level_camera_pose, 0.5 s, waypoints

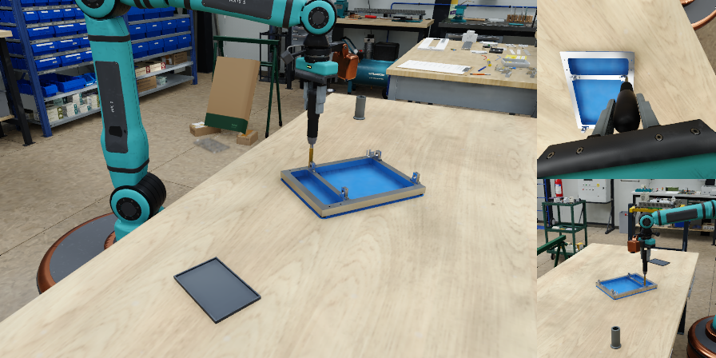R 121 311 1058, -1 100 -1, -60 0 80, 35. Base. Camera 518, 0 44 90, 100 0 0
R530578515499600499440500580035 B500500500

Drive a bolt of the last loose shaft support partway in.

R530578515499600499440500580000
